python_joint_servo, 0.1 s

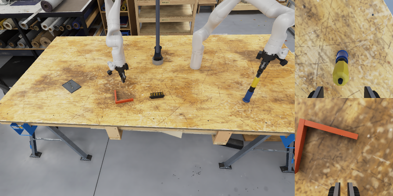R joints 32 22 21 121 -13 40 -61, 387 -238 122, -2 0 -100, -86 -52 1, 10. L joints -45 30 -12 77 6 74 -22, 457 642 259, 0 0 -100, 82 -57 0, 56. Camera 1360 71 965, -68 -10 -73, -8 99 -5
right.servo_j([0.553, 0.377, 0.375, 2.120, -0.223, 0.699, -1.056])
right.gripper.move(0.010)
left.servo_j([-0.794, 0.515, -0.207, 1.342, 0.102, 1.294, -0.379])
left.gripper.move(0.056)

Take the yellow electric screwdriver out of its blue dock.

right.servo_j([0.464, 0.358, 0.449, 2.170, -0.244, 0.680, -1.089])
